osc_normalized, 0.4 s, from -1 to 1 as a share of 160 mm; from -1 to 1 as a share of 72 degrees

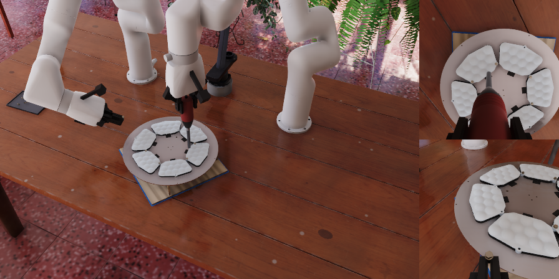R 433 -175 119, -44 75 -50, 86 50 0, 2. L 425 94 280, 0 0 -100, 86 -51 0, 36. Camera 1195 552 1015, -64 -32 -70, -44 90 0

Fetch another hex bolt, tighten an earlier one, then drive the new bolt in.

[-0.002, 0.001, 0.001, 0.003, 0.001, 0.000, 1.00, 0.098, 0.016, -0.038, 0.002, 0.005, -0.065, 1.00]
